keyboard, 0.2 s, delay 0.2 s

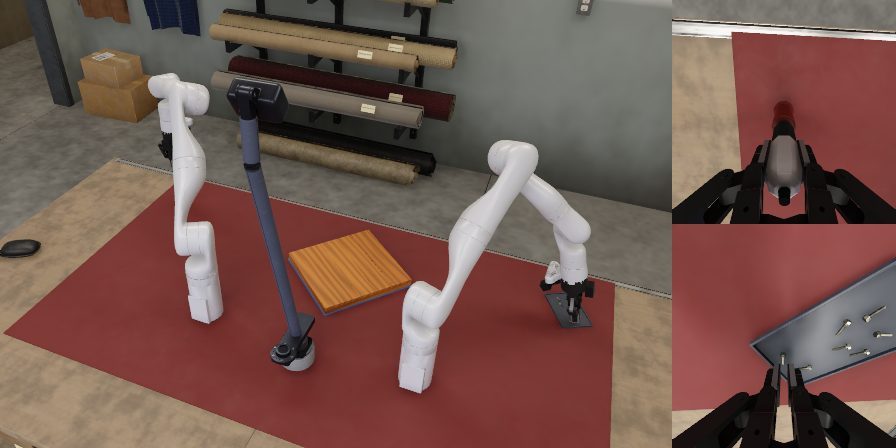R 743 1274 1255, 24 96 -13, 46 0 89, 8. L -568 1138 1873, 0 100 0, 95 0 -33, 29. Camera 2074, 1 60 80, 100 -1 0

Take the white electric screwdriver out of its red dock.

R> f4 L> r28 x14
